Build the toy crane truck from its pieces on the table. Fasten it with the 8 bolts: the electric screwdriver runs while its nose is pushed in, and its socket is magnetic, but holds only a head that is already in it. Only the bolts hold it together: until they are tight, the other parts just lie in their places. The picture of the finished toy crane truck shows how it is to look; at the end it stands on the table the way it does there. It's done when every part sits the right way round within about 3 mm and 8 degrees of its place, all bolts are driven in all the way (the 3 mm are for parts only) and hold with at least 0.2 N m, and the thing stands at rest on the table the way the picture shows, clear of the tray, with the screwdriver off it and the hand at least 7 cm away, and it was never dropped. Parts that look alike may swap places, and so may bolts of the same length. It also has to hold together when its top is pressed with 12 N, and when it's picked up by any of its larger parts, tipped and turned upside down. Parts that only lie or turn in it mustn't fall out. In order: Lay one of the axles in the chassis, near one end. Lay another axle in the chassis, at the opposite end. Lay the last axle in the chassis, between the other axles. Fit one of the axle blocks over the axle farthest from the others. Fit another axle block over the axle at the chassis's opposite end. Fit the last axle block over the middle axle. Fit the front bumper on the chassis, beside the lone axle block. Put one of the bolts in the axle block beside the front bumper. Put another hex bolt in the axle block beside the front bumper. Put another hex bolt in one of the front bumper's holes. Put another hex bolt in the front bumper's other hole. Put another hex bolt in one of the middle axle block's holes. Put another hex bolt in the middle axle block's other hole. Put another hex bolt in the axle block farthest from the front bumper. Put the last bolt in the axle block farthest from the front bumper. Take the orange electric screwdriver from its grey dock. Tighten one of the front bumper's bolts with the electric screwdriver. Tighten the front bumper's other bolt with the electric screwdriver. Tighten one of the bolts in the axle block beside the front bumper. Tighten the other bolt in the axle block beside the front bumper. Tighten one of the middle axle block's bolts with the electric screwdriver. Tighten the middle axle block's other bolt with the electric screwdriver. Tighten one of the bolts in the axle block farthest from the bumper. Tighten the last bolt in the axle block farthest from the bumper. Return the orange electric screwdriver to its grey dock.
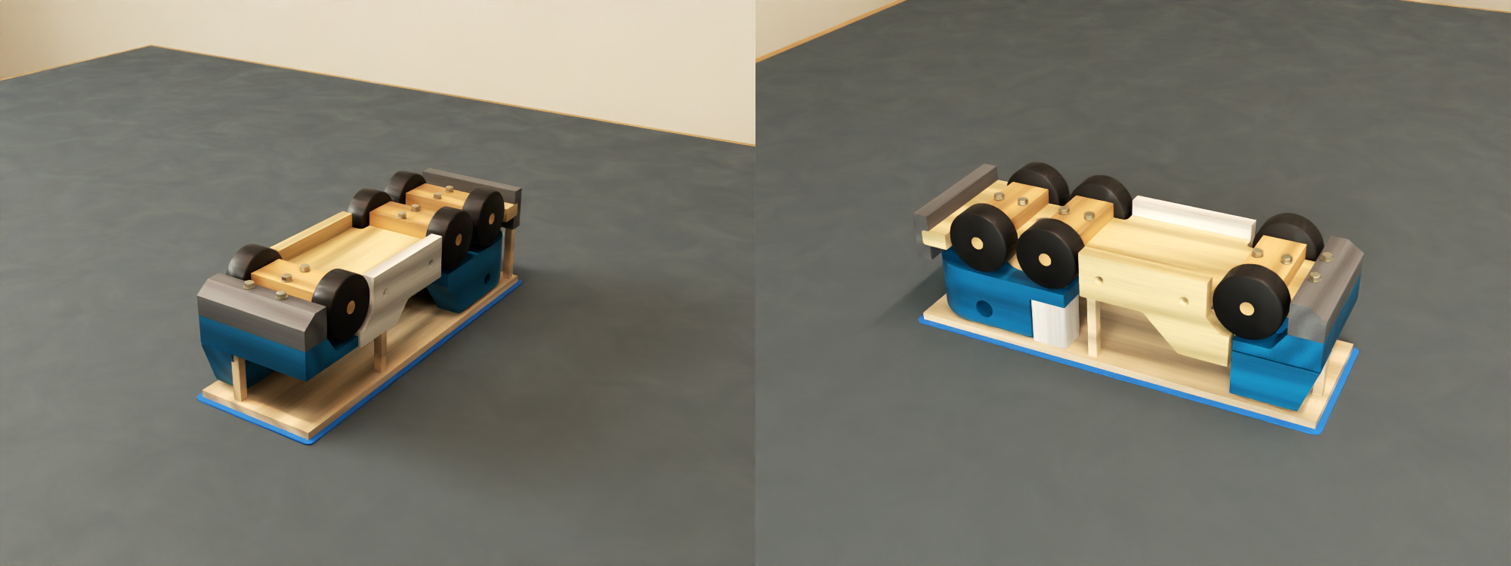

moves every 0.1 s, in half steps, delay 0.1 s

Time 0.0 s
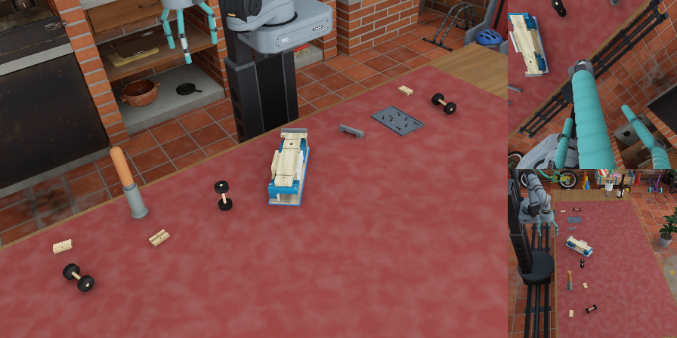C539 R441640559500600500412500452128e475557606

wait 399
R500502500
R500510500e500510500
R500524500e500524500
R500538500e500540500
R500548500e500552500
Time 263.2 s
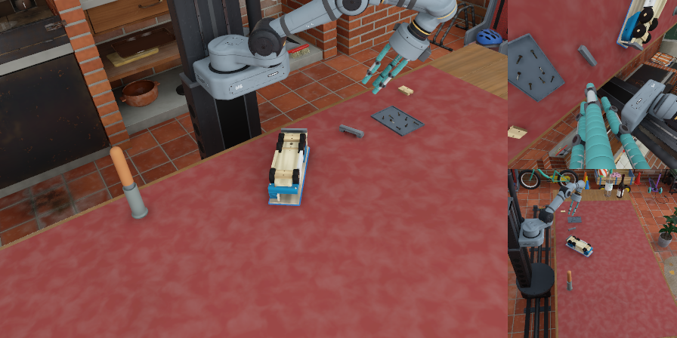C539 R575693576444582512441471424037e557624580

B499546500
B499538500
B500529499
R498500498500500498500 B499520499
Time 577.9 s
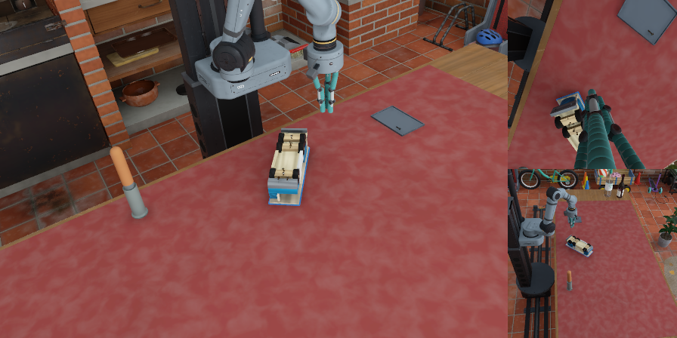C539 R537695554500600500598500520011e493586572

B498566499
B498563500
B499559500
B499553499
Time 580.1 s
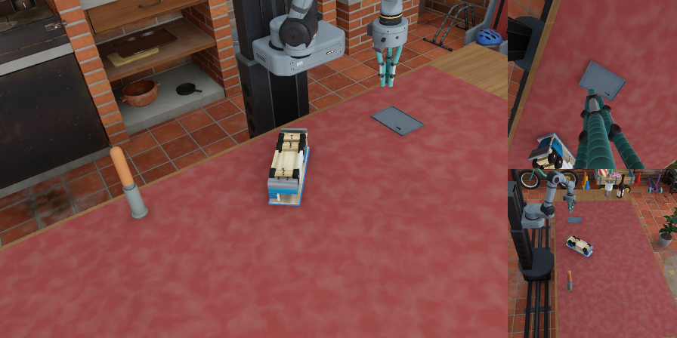C539 R585696580500600500598500519011e541586597

R525560455500520500500
R531572447500526500500
R531576441500526498500
R529572443498526498500
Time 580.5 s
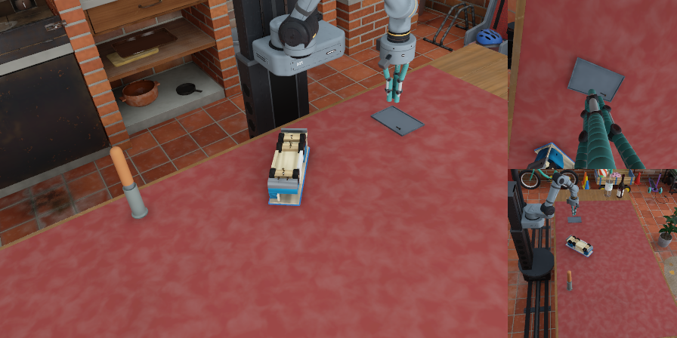C539 R589708571499600501600501504011e552593589

R523558454498522498500
R517540470498514498500
R508518486
R502504496498502498500
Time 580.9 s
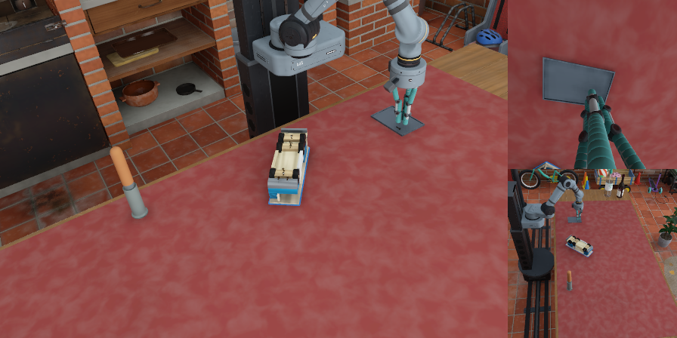C539 R594721561499600501599501489011e562602580

hold
hold
hold
hold
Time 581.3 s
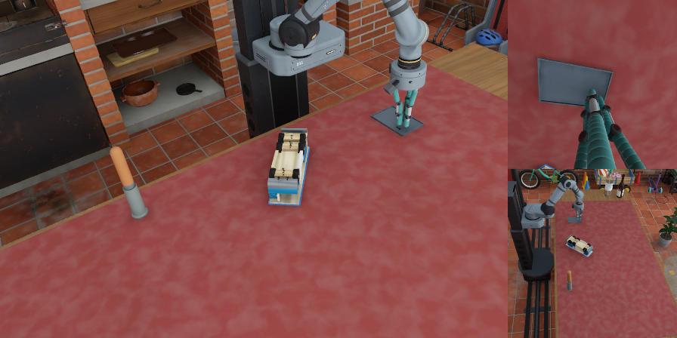C539 R595721561500600500599500488011e562602580

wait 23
R496502496
R488504490500502500500
R484504486
R486506488500502500500
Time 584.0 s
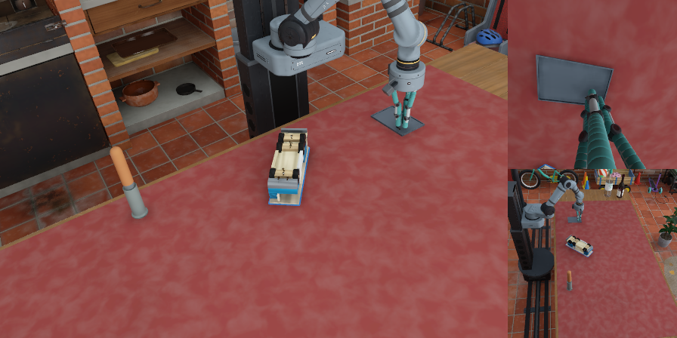C539 R593722559500600500599500487011e562602579

R492508492
R496510496
R500508498
R500506502
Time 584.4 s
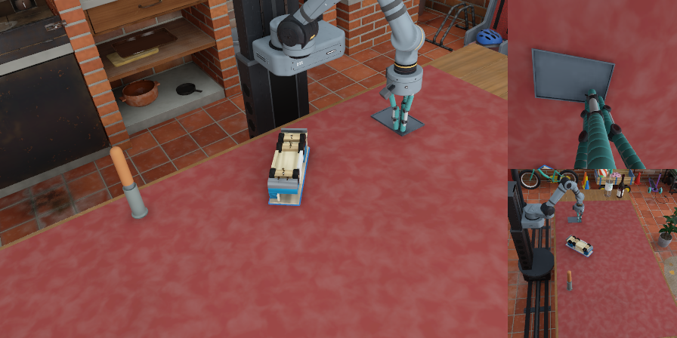C539 R591724558500600500599500486011e561603578

R502506502
hold
R502506502500500500489
hold
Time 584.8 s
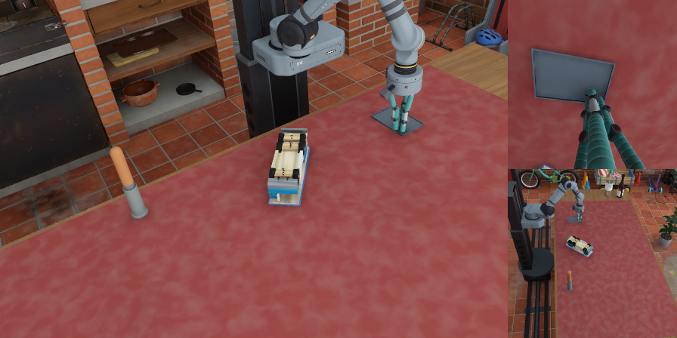C539 R591724558500600500599500486011e561603578

hold
hold
R502504500
hold
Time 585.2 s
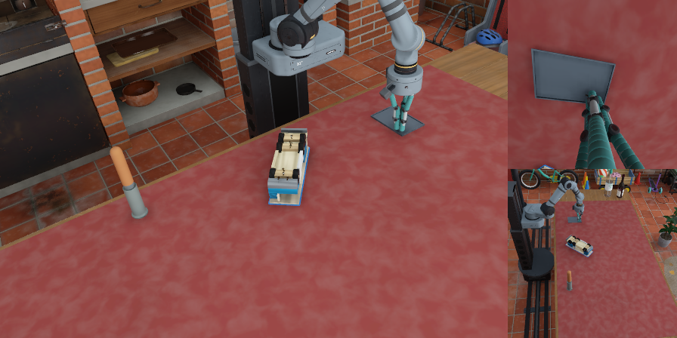C539 R591724558500600500599500486005e561604578

hold
hold
hold
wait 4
R504496504500514498500
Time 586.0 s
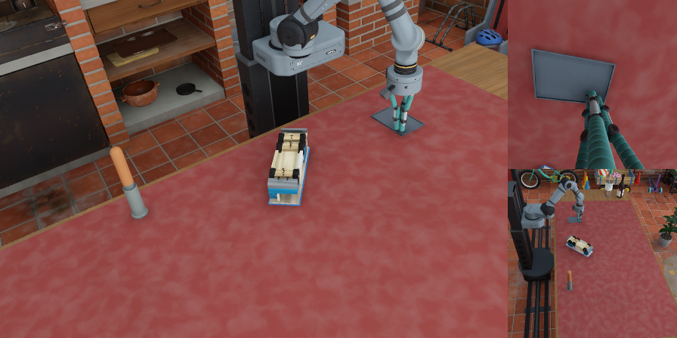C539 R591724558500600500599500486005e561603578

R508486508500530498500
R512486514500550500500
R516494518500568502500
R520500520500576500500
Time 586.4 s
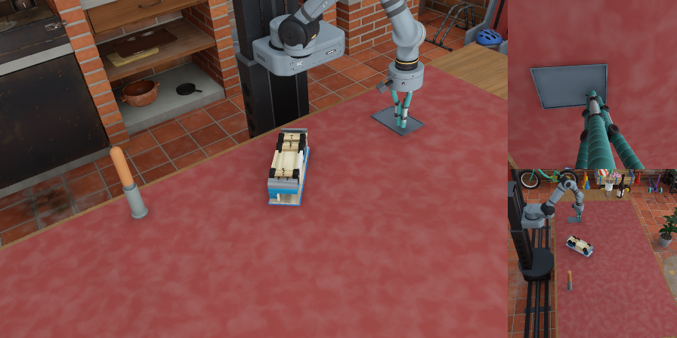C539 R593722560500600500591499458005e561602579

R520500518500578500500
R518500518500578500500
R518500518500578500500
R518500518500578500500
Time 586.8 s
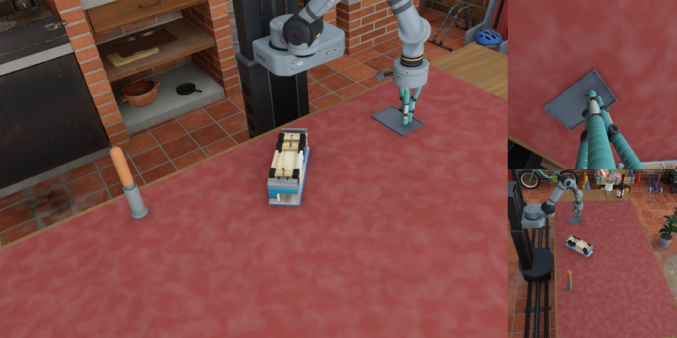C539 R598722564500600500552500414005e565602582

R518500518500576498500
R514504516500560498500
R508510510500540500500
R504510504500520500500
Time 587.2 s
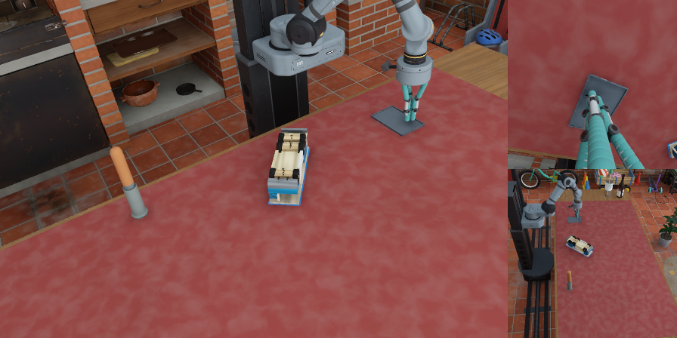C539 R601722568500600500504499400005e569602585

hold
hold
hold
hold
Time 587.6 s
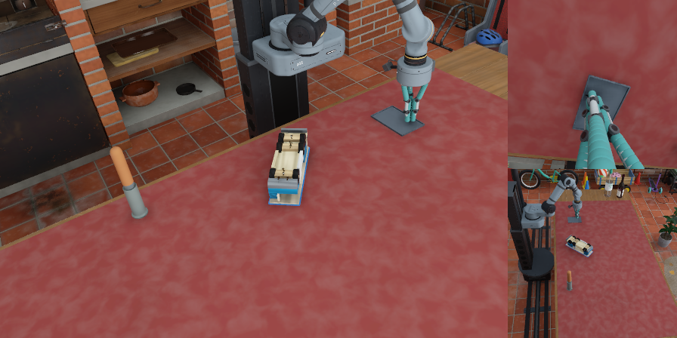C539 R601723568500600499499499400005e570602585

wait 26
R500504500502502500500
R498506500502502500514
R498504500500500500505
hold
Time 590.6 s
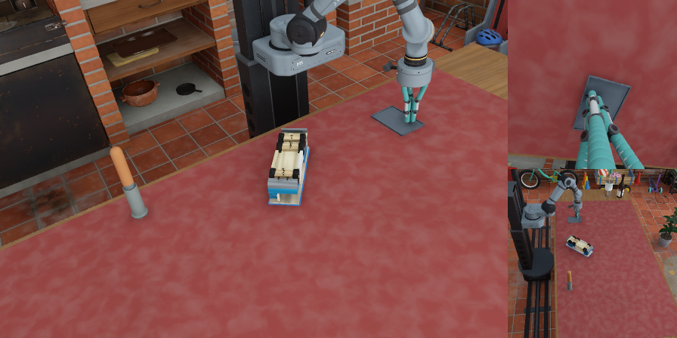C539 R601724568500600500498500400005e570603584

hold
hold
hold
hold
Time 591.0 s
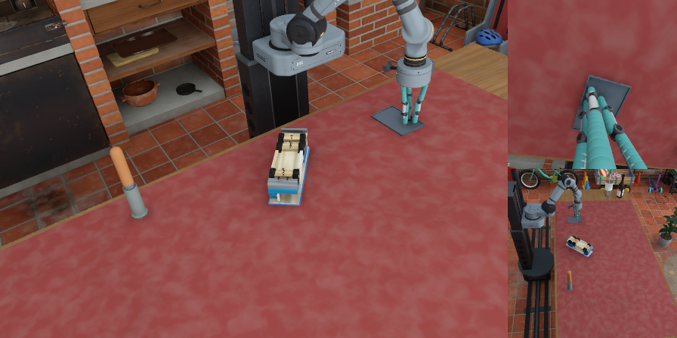C539 R601724568500600500498500400020e570603584

hold
hold
R500502500
R500506500500500500496
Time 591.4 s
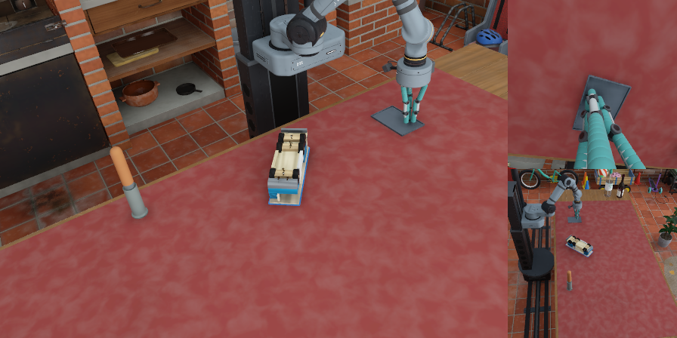C539 R601724568500600500498500400011e570603584

hold
hold
hold
hold
R502500502
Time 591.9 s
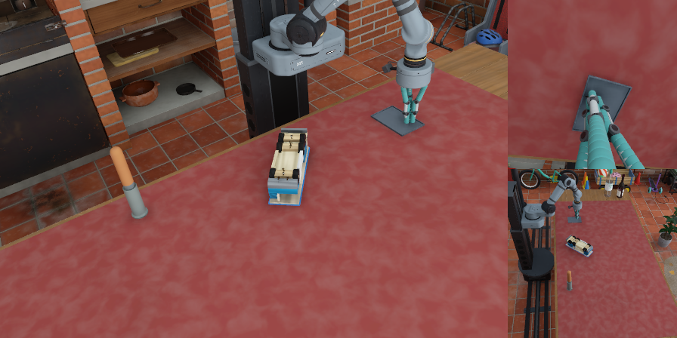C539 R601725568500600500498500400006e570603584

R502502502500500500503
hold
R502502500
R504502502
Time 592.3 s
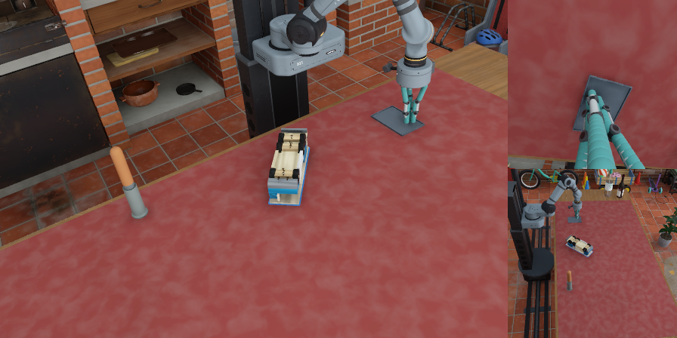C539 R601725568500600500498500400008e571603584

R506500502
R506498502
R504494502
R504490500
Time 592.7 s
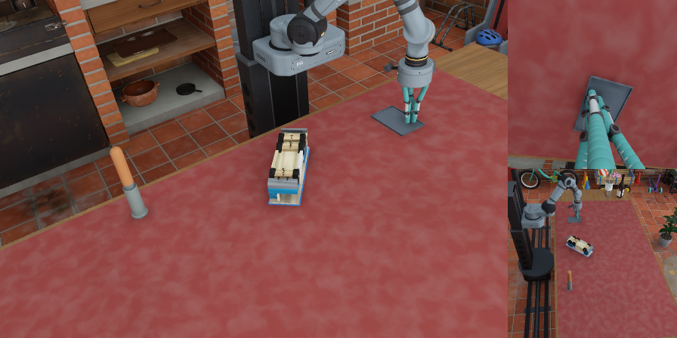C539 R602725569500600500498500400008e571603584

R504490500
R504494502
R504496504
R506498506
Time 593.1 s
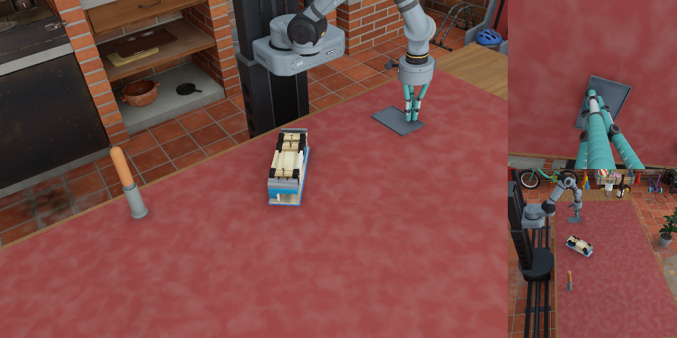C539 R603723569500600500499500400008e570602585

R506500506
R506502504
R506504504
R506504504
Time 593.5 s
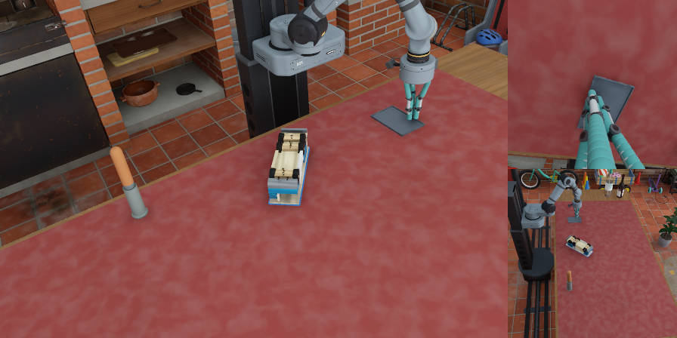C539 R604723570500600500499500400008e571602586

R506500504
R504498504
R504496502
hold
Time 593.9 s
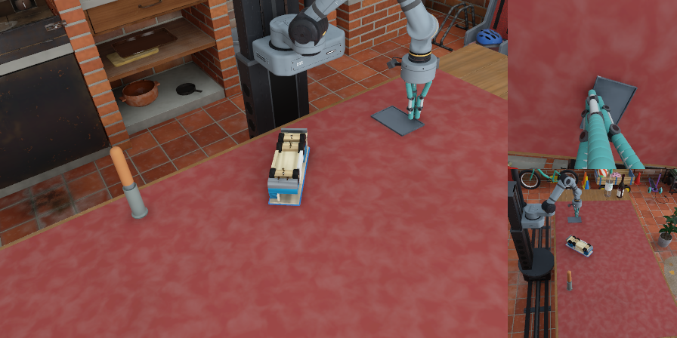C539 R605723571500600500498500400008e572602586

hold
R500500500500500500492
hold
hold
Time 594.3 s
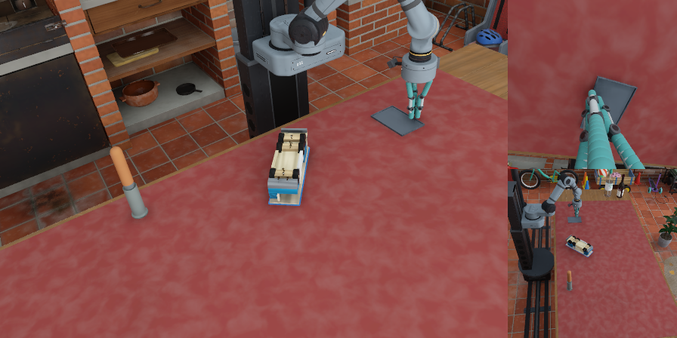C539 R605722571500600500498500400007e572602587

hold
hold
hold
hold
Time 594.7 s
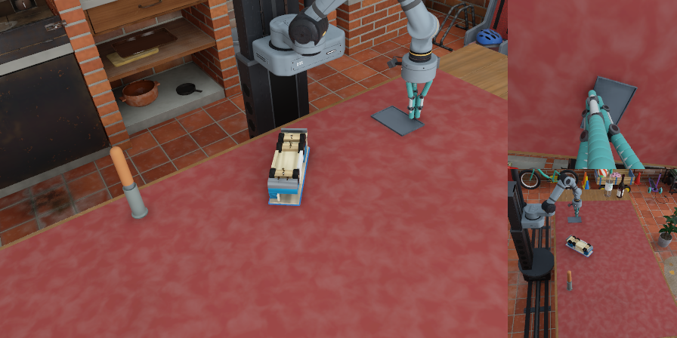C539 R605722571500600500498500400006e572602587

R498494498
R496484496
R490480494
R486482494
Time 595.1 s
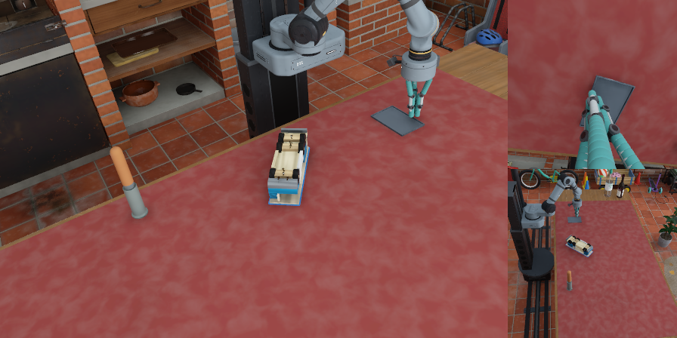C539 R605720570500600500499500400006e571601587

R490490494
R496496496
hold
hold
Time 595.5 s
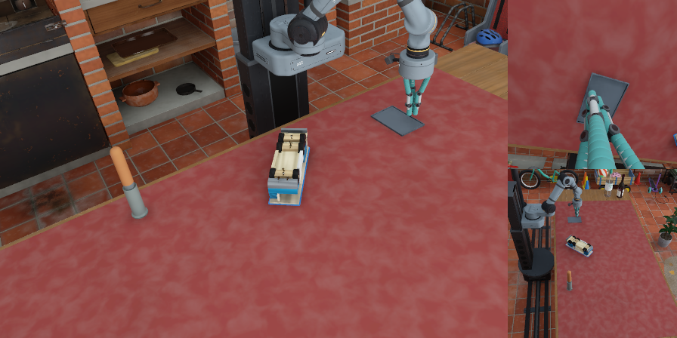C539 R603718569500600500498500400006e568600587

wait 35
R498498498500504500500
R484490484500526500500
R467480469500548500500
R455472455500564500500
